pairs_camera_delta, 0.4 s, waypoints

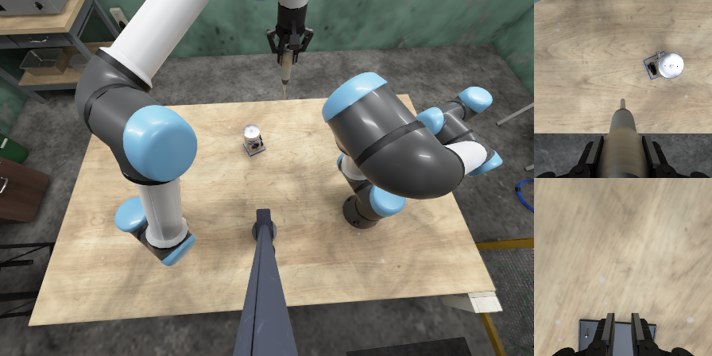R 591 -120 816, -2 38 93, -50 -80 32, 16. L 66 -389 624, 0 37 93, -100 6 -2, 37. Camera 839, 0 -38 -92

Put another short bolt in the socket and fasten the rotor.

R: position x=+101 y=+42 z=+63 rotation rx=-0.1 ry=+4.4 rz=+9.1 grip=-7 | L: position x=+0 y=+0 z=-1 rotation rx=+0.0 ry=-0.5 rz=+0.2 grip=-9
